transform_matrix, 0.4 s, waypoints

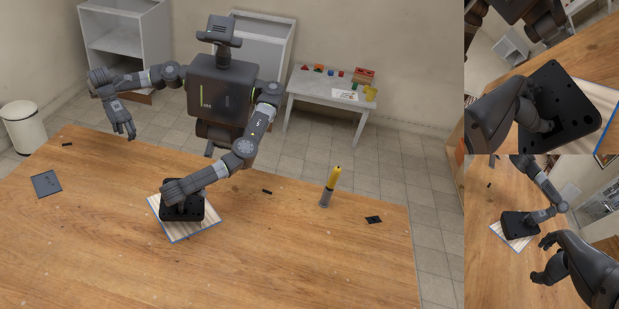R 381 -271 293, 0 0 -100, 50 86 0, 58, tips 15 10 124, 24 83 126, 7 84 125, -10 40 66, -21 39 60. L 462 -12 84, -12 -1 -99, 94 32 -12, 48, tips 15 -4 124, 15 -90 125, 7 -44 70, -10 -41 62, -22 -40 56. Base. Camera 1322 364 1126, -75 -17 -65, -28 96 7
right matrix: -0.864 0.503 -0.001 0.381 0.503 0.864 0.001 -0.271 0.002 0.000 -1.000 0.293; gripper: 0.058; thumb: 0.015 0.010 0.124; index: 0.024 0.083 0.126; middle: 0.007 0.084 0.125; ring: -0.010 0.040 0.066; little: -0.021 0.039 0.060
left matrix: -0.321 0.940 -0.119 0.462 0.947 0.322 -0.009 -0.012 0.030 -0.115 -0.993 0.084; gripper: 0.048; thumb: 0.015 -0.004 0.124; index: 0.015 -0.090 0.125; middle: 0.007 -0.044 0.070; ring: -0.010 -0.041 0.062; little: -0.022 -0.040 0.056
base: 0.000 0.000 0.000

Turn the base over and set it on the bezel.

right index: 0.024 0.084 0.126
left matrix: -0.322 0.936 -0.142 0.461 0.946 0.323 -0.015 -0.012 0.031 -0.139 -0.990 0.081; gripper: 0.045; thumb: 0.015 -0.005 0.124; index: 0.015 -0.088 0.125; middle: 0.007 -0.044 0.069; ring: -0.010 -0.041 0.063; little: -0.021 -0.040 0.056
